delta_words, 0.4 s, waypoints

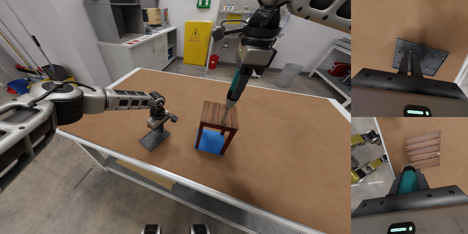R 177 184 301, -1 100 -1, 28 1 96, 34. L -81 499 400, 0 100 0, -61 0 -80, 9. Base. Head 0 44. Camera 529, 0 70 72, 100 0 0

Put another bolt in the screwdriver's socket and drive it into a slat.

R down 4 tipright 1 close 33 L right 0 open 1 B500500500 E499497
